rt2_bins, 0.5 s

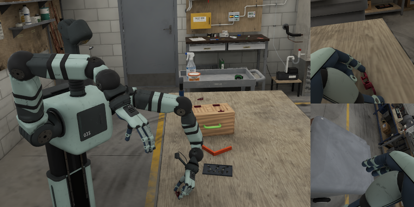R 530 -140 473, 0 0 -100, 100 0 0, 81, tips 13 -10 103, 18 89 104, 3 89 105, -11 90 102. L 387 231 14, -39 -54 -75, -81 59 0, 32, tips 12 -8 105, 13 -70 105, 5 -37 62, -9 -34 55. Base. Camera 1107 -723 892, -62 71 -34, 77 64 -5

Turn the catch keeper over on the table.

0 128 128 128 128 128 128 0 128 128 128 128 128 128 128 128 128 128 128 128 128 128 126 127 128 128 171 128 126 128 128 131 128 128 128 126 128 128 127 128 128 128
